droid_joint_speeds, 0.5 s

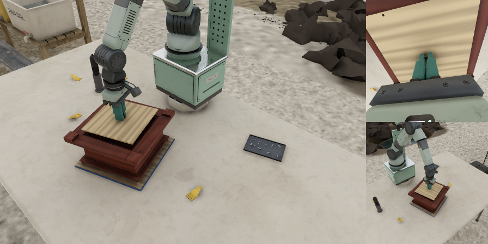R joints -23 34 -14 115 15 32 67, 424 60 943, 0 0 -100, 93 36 0, 7. Camera 862 762 1583, -56 -52 -64, -68 73 0

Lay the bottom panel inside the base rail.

[0.03, 0.03, 0.00, -0.01, 0.02, -0.02, 0.00, 1.00]
